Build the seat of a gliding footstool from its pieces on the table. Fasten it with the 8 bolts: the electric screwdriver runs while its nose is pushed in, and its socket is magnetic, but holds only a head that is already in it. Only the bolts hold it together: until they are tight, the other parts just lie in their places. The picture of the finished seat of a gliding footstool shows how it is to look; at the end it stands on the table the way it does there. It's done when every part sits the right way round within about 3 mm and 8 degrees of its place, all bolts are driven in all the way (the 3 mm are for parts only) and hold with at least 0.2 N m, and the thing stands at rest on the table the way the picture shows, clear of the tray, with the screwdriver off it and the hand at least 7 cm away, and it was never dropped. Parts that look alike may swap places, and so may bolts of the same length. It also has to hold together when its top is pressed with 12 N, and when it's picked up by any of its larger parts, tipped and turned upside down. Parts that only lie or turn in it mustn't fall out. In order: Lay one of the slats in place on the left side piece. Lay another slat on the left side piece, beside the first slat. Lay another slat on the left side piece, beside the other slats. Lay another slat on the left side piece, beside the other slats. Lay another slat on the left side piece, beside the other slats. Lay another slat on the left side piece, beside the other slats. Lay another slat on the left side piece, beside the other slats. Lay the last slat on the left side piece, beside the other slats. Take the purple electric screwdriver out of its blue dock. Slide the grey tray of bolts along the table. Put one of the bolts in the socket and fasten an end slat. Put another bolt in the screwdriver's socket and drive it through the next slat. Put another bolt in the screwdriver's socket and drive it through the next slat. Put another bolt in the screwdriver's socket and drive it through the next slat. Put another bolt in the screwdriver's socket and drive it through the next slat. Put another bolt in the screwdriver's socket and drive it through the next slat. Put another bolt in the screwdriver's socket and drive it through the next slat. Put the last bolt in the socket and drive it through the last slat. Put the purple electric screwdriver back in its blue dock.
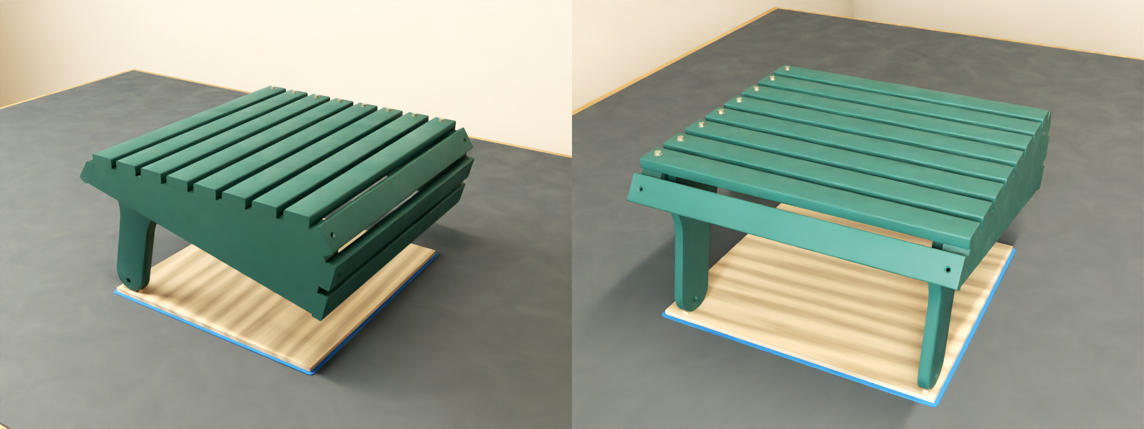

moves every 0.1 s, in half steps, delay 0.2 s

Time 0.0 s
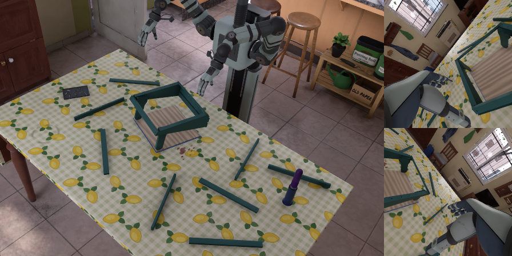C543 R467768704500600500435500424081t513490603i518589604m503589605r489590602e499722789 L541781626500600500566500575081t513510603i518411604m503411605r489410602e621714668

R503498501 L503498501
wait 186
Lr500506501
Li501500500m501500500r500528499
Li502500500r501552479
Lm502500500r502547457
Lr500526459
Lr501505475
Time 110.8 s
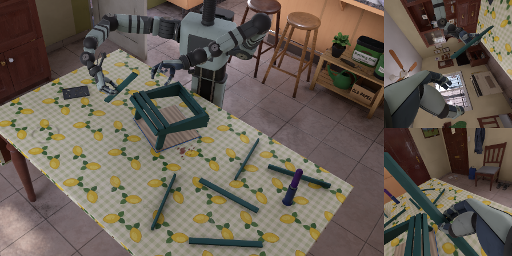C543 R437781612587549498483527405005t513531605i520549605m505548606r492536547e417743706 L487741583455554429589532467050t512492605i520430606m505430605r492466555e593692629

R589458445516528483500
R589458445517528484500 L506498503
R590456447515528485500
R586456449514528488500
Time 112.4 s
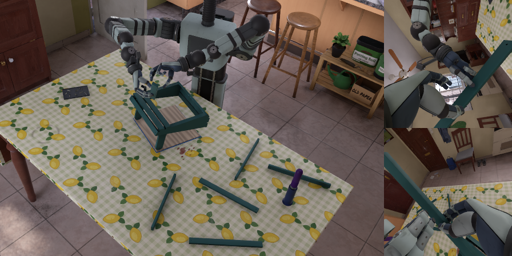C543 R480756581589532467454554429005t513531605i520549605m505548606r492536547e426734680 L486742582455554429589532467050t512492605i520430606m505430605r492466555e591693628

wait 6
Rt502520492
hold
hold
hold
Ri498490496
hold
hold
L500502496
L497508486504498500500
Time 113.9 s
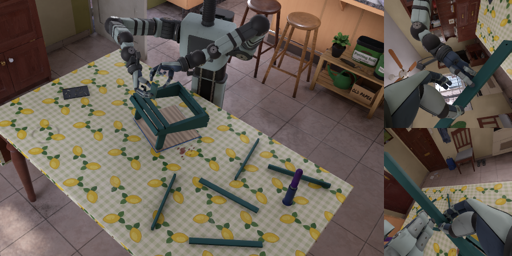C543 R480756581589532467454554429005t513531605i520549605m505548606r492536547e426734680 L486742582455554429589532467050t512492605i520430606m505430605r492466555e591693628

Rm499490495 L494512480507496501500
L492514477507496501500
L491514480t501498500i500501500m500502500
L493512483501498502500t501497500i500502500
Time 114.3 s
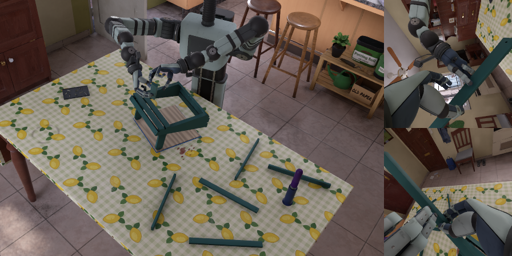C543 R480756581589532467454554429005t513531605i520549605m505548606r492536547e426734680 L485744579455556430589533469050t512492605i520430606m505430605r492466555e590695627

L496510488t501492499i500504499m500505499r500500498
L495506491t501486498i499508499m500508498
L497502495500500500500t501483497i499509499m500509498r500500498
Lt501485497i499509499m500509499r500500498
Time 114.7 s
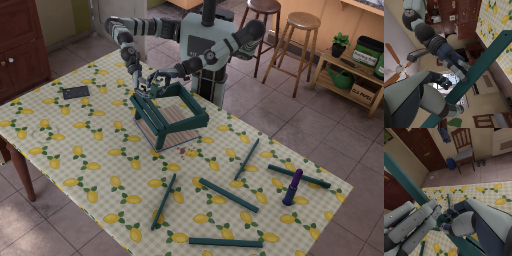C543 R480756581589532467454554429005t513531605i520549605m505548606r492536547e426734680 L483747575456557430590534471044t513489605i520432605m505432605r492466555e587697624

Lt499508501i501497500m500497501r500500502
Lt499506502i501498501m500497502
Lt499508502m500498502
L503498501t500500501m500501501
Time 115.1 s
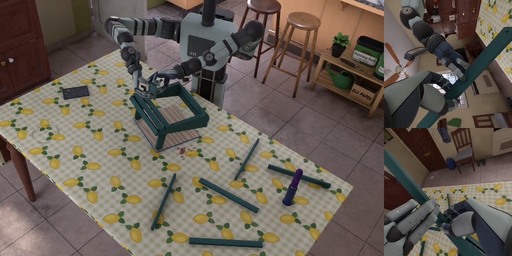C543 R479756581589532467454554429005t513531605i520549605m505548606r492536547e426734680 L483747574456557430590534472025t513477603i519440604m505440604r492466553e586698623

Lt500495500i500504500m500505500
Lt500493500i500505500m500506500
Rt501520492 Lt500494500i500505500m500506500
Lt500495500i500505500m500506500
